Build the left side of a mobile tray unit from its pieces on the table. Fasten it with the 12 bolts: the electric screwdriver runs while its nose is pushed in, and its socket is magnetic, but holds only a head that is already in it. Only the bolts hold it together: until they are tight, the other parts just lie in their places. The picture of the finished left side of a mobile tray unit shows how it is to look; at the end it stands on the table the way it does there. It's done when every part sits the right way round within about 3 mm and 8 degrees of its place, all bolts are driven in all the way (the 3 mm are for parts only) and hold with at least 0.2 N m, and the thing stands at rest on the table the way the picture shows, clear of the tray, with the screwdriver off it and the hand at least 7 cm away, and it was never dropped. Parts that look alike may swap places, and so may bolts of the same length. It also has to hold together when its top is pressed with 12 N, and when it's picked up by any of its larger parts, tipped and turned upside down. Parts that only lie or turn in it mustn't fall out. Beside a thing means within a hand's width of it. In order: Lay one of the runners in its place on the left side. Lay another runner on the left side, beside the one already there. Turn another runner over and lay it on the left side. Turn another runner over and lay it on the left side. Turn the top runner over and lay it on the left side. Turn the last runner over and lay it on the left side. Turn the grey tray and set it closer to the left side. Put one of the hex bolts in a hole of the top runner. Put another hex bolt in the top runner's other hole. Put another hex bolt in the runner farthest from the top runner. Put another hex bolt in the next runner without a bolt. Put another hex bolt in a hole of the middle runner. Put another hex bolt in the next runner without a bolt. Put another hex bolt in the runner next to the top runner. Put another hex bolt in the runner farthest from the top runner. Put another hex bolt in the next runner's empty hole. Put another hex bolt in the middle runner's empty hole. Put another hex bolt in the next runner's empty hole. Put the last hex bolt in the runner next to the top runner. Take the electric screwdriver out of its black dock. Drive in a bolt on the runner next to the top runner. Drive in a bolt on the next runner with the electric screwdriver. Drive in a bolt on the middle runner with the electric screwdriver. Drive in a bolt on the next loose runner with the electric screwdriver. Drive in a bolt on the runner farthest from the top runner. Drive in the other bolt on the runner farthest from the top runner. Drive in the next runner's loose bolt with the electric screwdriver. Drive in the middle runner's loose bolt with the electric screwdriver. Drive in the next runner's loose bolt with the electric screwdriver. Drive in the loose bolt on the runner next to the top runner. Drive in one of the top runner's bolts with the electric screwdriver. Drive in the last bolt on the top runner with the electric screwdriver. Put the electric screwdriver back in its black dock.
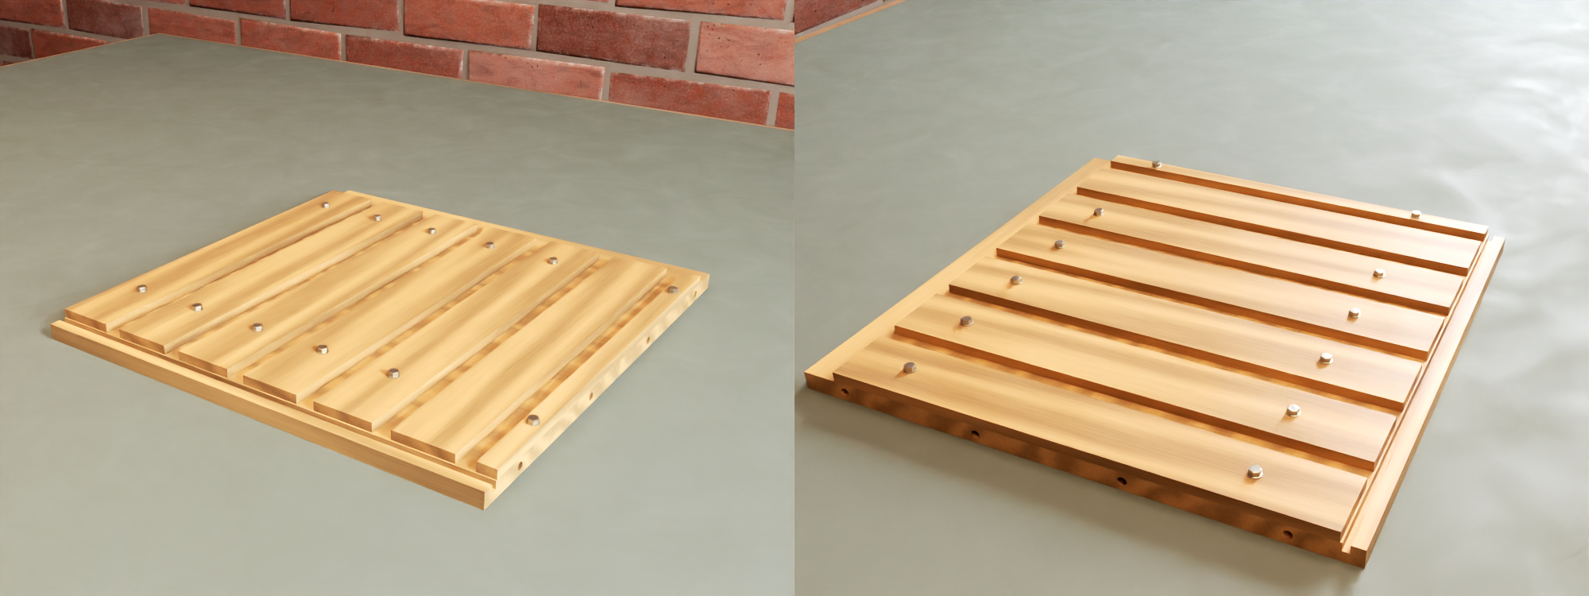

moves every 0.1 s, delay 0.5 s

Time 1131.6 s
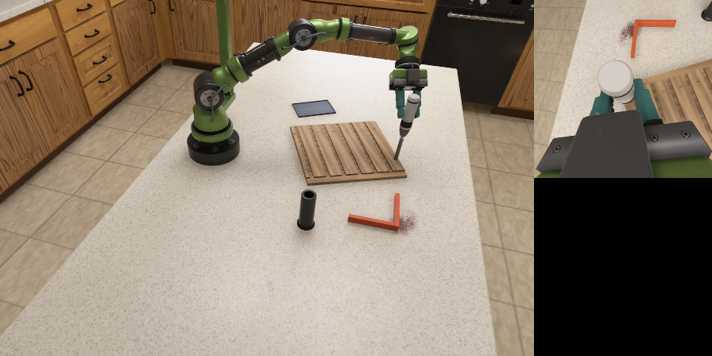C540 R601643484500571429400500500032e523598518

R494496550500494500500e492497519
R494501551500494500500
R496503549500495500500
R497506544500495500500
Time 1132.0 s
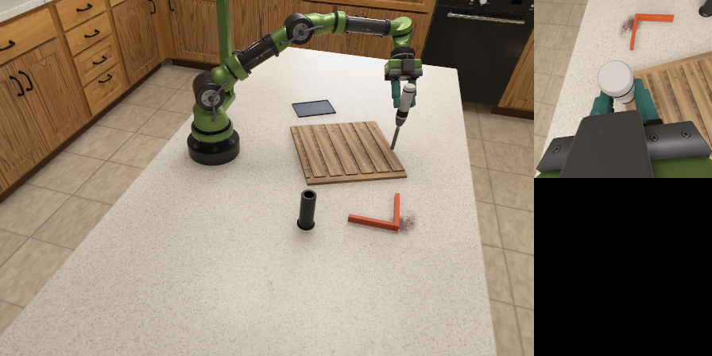C540 R599639497504571429400500495032e520595524

R497508536500496500500
R497509527500497500500
R498507516500498500500
R499504508
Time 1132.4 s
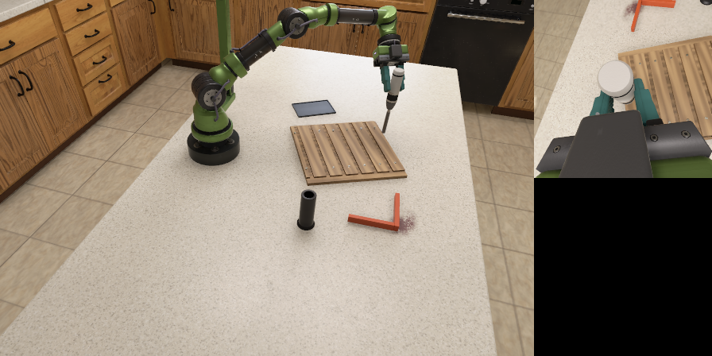C540 R597639518510570430401500486032e518596532

hold
R500500501
hold
hold
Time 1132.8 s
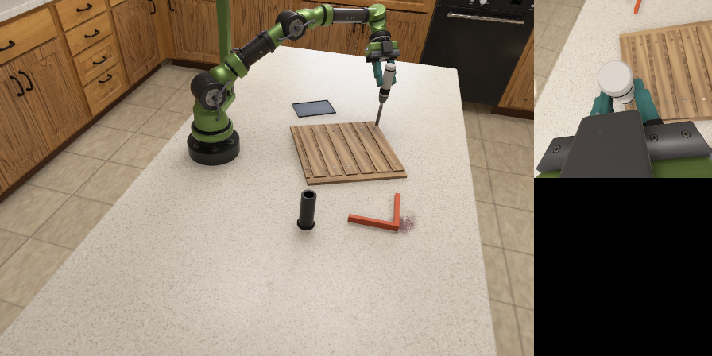C540 R595643530513570430402500481032e517599538

hold
hold
hold
hold
hold
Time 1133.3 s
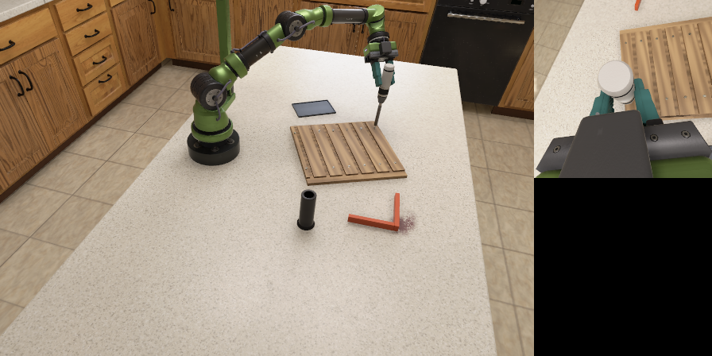C540 R595643531513571430402500481032e517599538

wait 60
R499500500
R499502499
R499504499
R499504499
R500502499
R500501500
R500502501
hold
R500501501
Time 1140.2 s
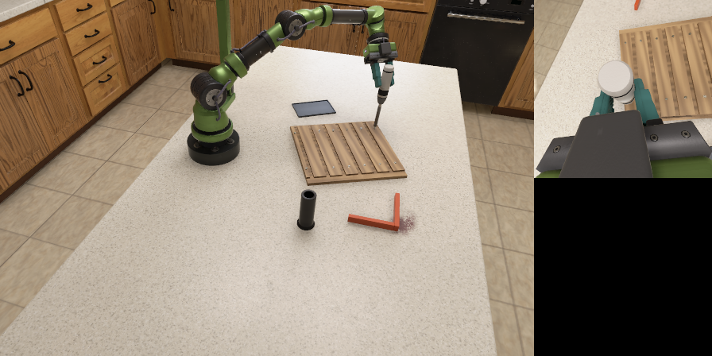C540 R595645531513571430402500481032e517599538

R500502501
R500504501
R500505501
R500506500
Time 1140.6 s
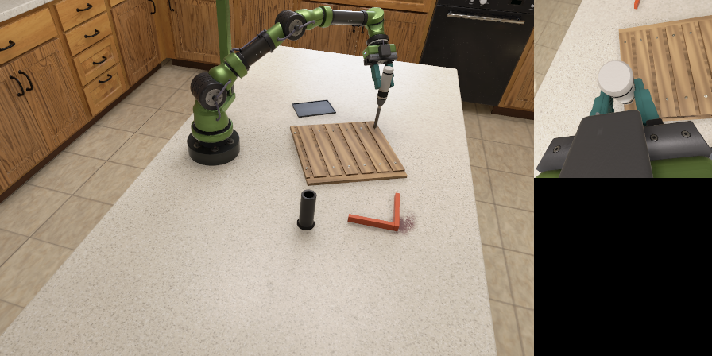C540 R595645531514571430402500481032e517599538

R500507500
R500507500500500500500
R500508500
R500508500
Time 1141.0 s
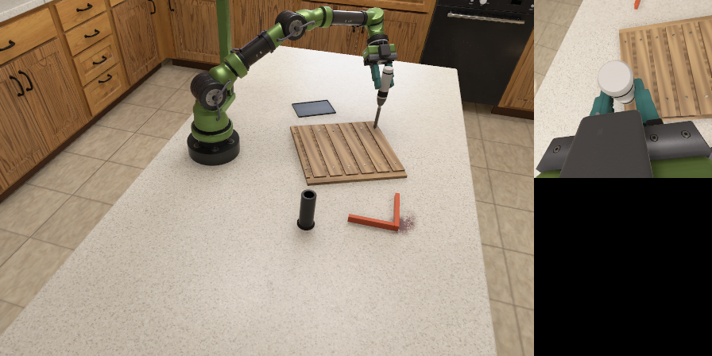C540 R595646531514570430402500481032e517599538

hold
R500509500
hold
hold
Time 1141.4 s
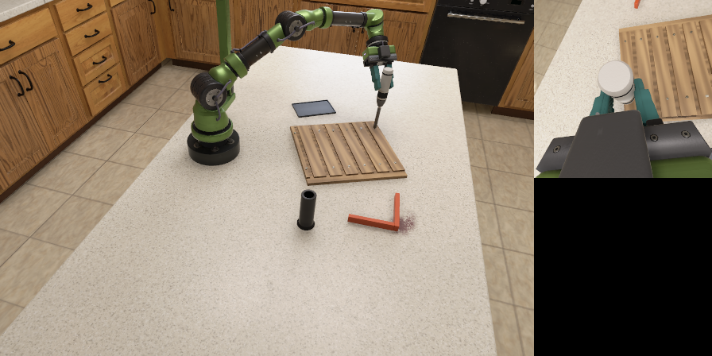C540 R595647531514570430402500481032e517600539

hold
R499508499
hold
R500508499501500500500
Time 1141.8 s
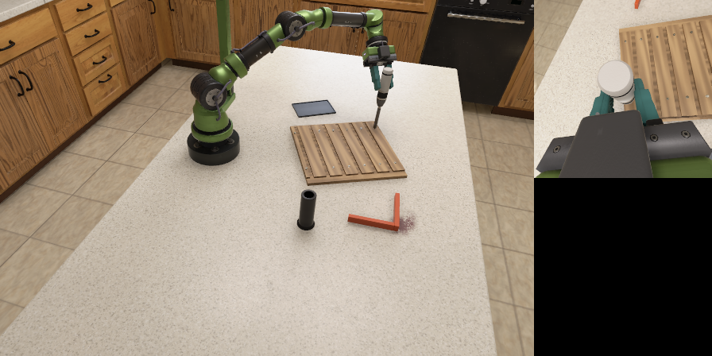C540 R595647531514570429402500481032e517600539

hold
hold
R501508500
hold
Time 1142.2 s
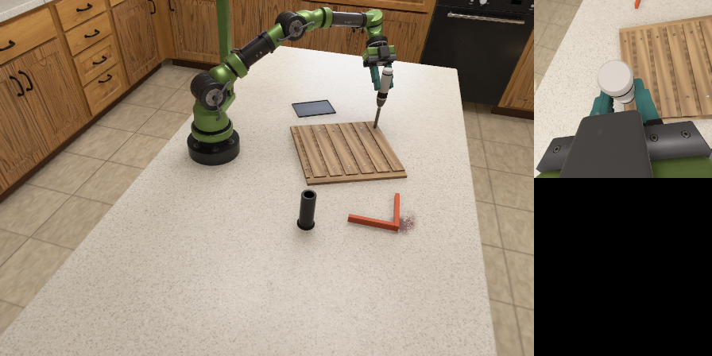C540 R595647531514570430402500481032e517599539

R500508499
hold
hold
R501508500
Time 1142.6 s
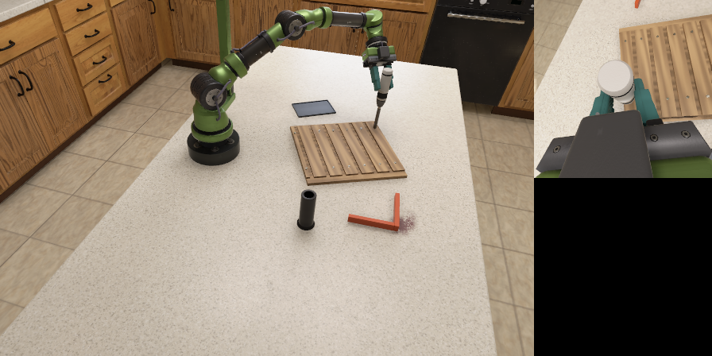C540 R595647531514570430402500481032e517599539

hold
hold
R500508500
hold
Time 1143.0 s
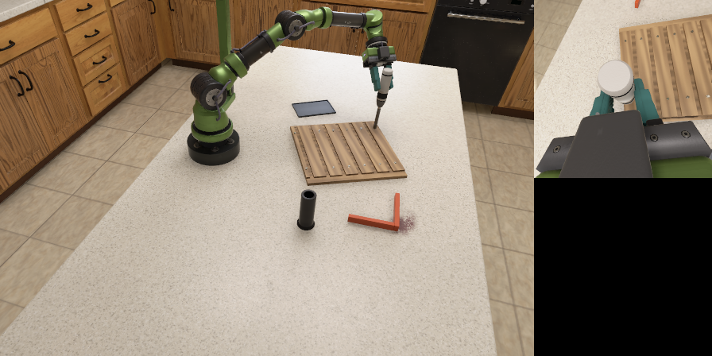C540 R595647531514570430402500481032e517599538

hold
hold
hold
R500508500
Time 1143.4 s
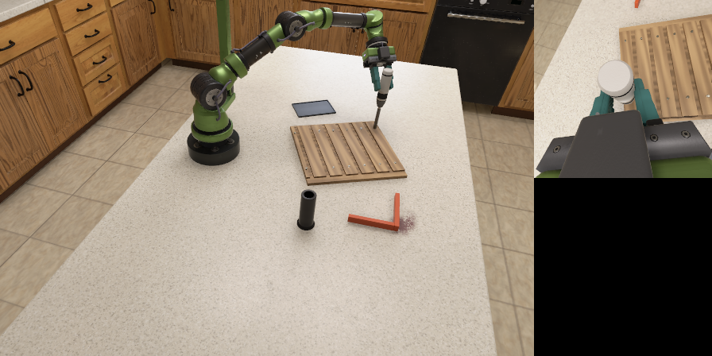C540 R595647531514570430402500481032e517600539

hold
hold
hold
hold
